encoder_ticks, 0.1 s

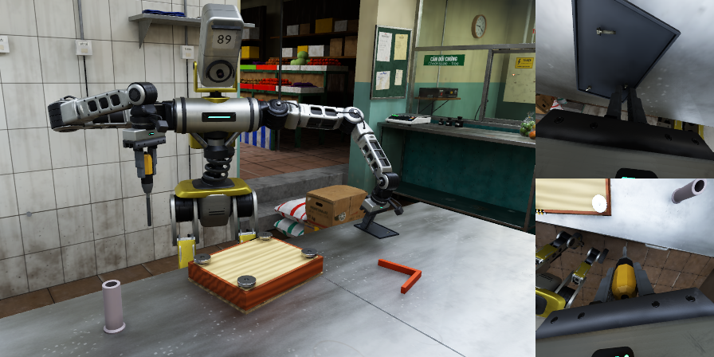R joints 95 58 -78 112 -81 104 10, 399 -248 312, 0 1 -100, 70 -71 0, 31. L joints 51 87 -94 80 -78 71 9, 204 545 21, -38 -15 -91, 37 -93 0, 11. Torso joints 434. Base. Camera 1568 -244 587, -93 27 -25, 27 96 2
3128,2710,1164,3319,1123,3233,2164,31,2631,3040,974,2953,1164,2856,2150,11,434,0,0,2048

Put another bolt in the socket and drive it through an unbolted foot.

3129,2707,1165,3317,1124,3234,2166,0,2626,3031,971,2943,1167,2848,2144,11,433,0,0,2048
